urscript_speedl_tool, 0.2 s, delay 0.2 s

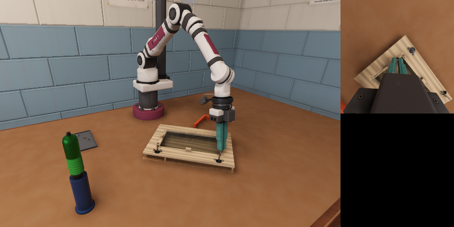R 186 367 557, 8 98 -16, -84 -2 -54, 6. Camera 426, 1 40 91, 100 -2 0

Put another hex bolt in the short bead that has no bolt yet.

speedl(in_tool([0.000, 0.000, 0.000, 0.00, 0.00, 0.00]), a=5)
rq_move(255)
